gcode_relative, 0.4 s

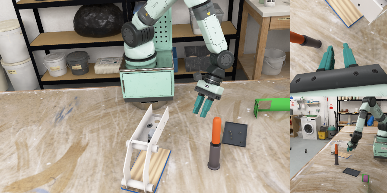R 350 216 922, 38 -39 -84, -72 -69 0, 26. Camera 1247 88 1579, -84 -8 -54, -4 100 -8

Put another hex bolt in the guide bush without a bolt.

G91 G1 X-12.3 Y74.8 Z-40.5 A-9.5 B-9.9 C23.6 S24.6
